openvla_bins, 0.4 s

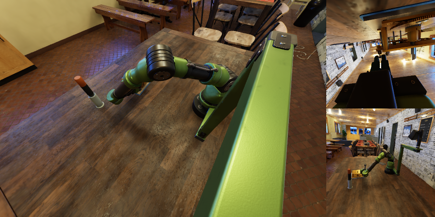R -128 -184 657, 44 -60 67, -89 -36 27, 8. Camera 534, 0 -55 -83

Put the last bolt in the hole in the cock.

128 128 129 128 128 128 0
